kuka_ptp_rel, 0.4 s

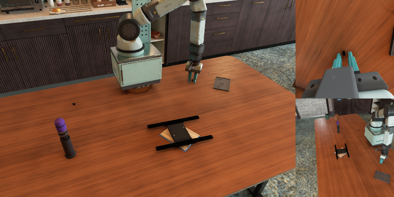R joints -73 55 4 120 -34 6 -26, 88 348 774, 0 1 -100, 69 72 0, 23. Camera 1099 -329 1505, -76 28 -59, 35 94 -1

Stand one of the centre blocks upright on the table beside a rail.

PTP_REL {A1 -0.09, A2 0.32, A3 -0.13, A4 -0.17, A5 -0.01, A6 -0.17, A7 0.02}
